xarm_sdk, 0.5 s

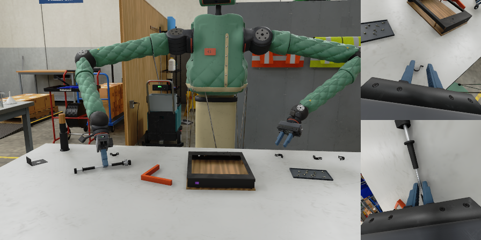R 710 -487 20, 50 28 -82, -73 -38 -57, 11. L 464 310 62, 57 -52 -64, -67 -74 0, 31. Camera 1870 -37 475, -97 -10 -21, -10 99 0
right.set_servo_cartesian([709.7, -487.0, 19.8, -145.2, 0.9, -62.0])
right.set_gripper_position(82)
left.set_servo_cartesian([463.9, 310.1, 61.8, -179.7, -50.1, -42.6])
left.set_gripper_position(241)

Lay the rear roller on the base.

right.set_servo_cartesian([709.4, -487.4, 19.2, -145.2, 0.9, -62.0])
right.set_gripper_position(0)
left.set_servo_cartesian([463.5, 310.2, 62.1, -179.7, -50.1, -42.6])
